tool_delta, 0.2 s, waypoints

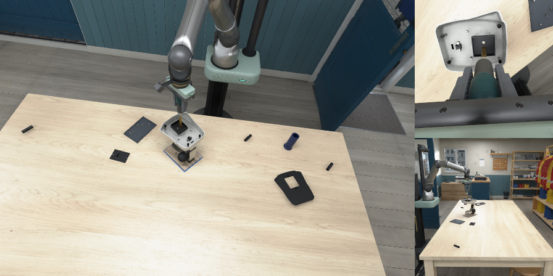R -42 702 637, 0 100 0, -70 0 71, 34. Base. Camera 1788, 8 82 57, 100 -9 0

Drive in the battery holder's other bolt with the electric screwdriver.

R500500492500500500490 B500500500
